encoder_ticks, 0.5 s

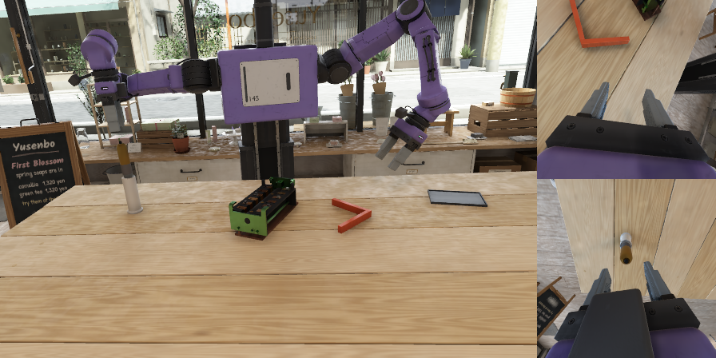R joints 110 111 94 124 -22 -148 -19, 304 -478 274, 0 2 -100, 100 5 0, 60. L joints 150 49 -6 111 3 -58 100, 408 299 119, -9 -58 -81, -97 -15 21, 60. Torso joints 719. Base. Camera 1412 -186 475, -93 12 -35, 14 99 -6
3301,3308,3115,3458,1792,366,1836,60,3754,2608,1985,3308,2087,1391,3187,60,719,0,0,2048

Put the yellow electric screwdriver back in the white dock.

done
